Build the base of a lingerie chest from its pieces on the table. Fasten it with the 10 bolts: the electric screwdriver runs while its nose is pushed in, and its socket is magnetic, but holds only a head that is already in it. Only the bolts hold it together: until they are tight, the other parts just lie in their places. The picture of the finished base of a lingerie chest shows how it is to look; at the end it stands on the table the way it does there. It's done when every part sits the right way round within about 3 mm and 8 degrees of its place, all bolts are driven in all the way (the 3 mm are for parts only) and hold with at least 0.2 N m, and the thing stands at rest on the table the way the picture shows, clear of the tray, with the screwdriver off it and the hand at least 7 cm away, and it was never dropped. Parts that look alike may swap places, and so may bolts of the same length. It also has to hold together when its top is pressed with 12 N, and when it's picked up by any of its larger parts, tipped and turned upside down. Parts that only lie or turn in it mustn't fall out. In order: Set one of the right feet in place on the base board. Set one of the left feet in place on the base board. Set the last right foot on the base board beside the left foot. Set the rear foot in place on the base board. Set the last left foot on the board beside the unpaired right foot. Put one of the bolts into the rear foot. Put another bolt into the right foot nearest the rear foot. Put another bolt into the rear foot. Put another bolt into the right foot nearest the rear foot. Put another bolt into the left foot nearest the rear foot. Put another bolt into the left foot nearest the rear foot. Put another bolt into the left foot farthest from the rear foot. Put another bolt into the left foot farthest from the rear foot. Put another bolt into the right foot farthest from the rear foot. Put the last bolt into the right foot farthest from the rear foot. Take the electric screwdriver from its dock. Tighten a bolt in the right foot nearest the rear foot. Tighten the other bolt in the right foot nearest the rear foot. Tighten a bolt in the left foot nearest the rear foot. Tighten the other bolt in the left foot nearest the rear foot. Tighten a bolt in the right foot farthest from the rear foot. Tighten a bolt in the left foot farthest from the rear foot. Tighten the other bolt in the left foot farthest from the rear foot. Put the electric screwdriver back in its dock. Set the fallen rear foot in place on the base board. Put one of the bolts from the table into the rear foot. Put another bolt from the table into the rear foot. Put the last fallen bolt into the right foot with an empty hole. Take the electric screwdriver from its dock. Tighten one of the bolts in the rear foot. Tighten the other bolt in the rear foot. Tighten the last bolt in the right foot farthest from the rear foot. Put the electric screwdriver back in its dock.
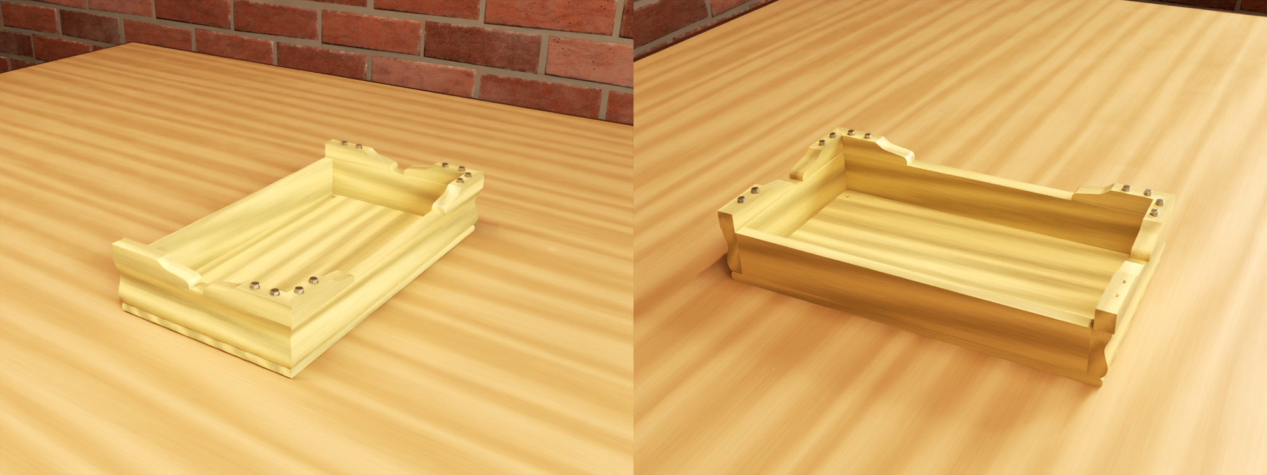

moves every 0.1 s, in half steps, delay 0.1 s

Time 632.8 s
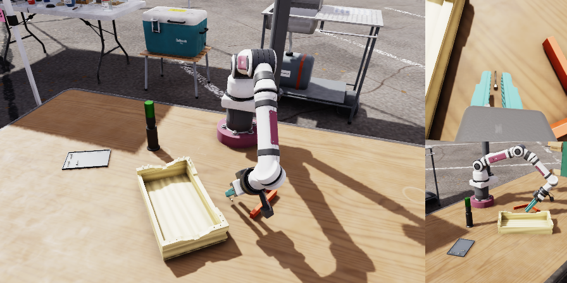C534 R518662424472578556589500545013

hold
R500502500
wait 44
R500504500500496500500
R498512501500492500500
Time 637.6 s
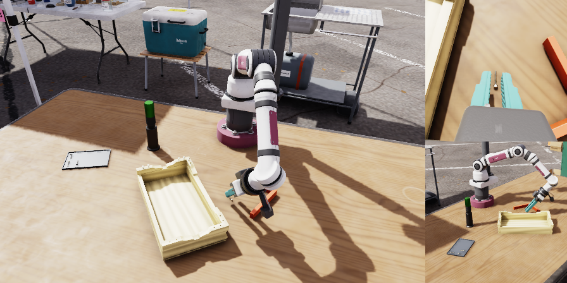C534 R518662424472578556589500545013

R499518503500490500500
R501522502500490500500
R501520502
R501516502
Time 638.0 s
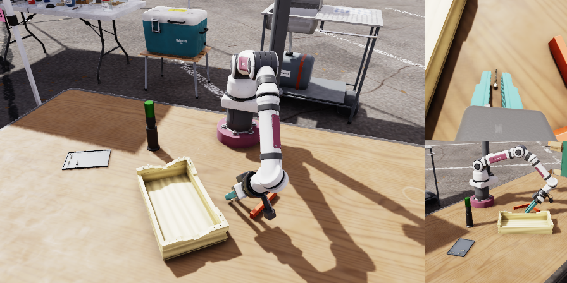C534 R518666425468577555586500551013

R500508500
R500504500500498500495
hold
R502504499500500500495
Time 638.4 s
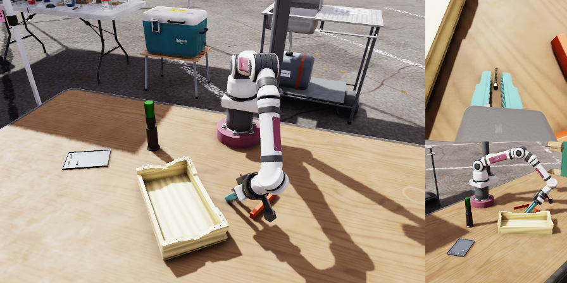C534 R518667425467577554586500551013

R503504501500502500496
hold
R503504501499500498497
hold
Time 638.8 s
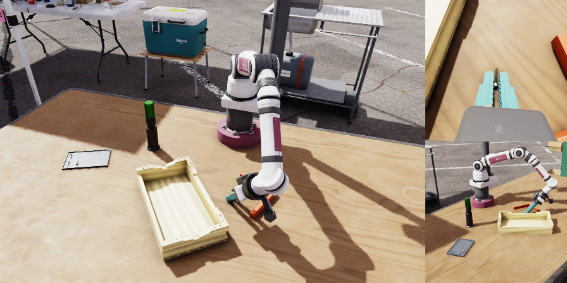C534 R518667425467577555586501551006

hold
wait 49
R502496499497500497500
R501486497494500496500
R499470492487500488500
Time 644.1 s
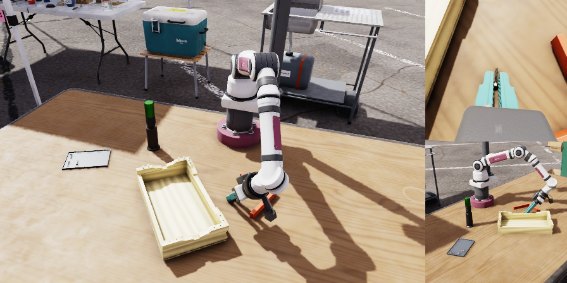C534 R518666425468578553586500551006

R498458484479498478500
R493448471467496468500
R491442459457494459500
R486444445449494455500
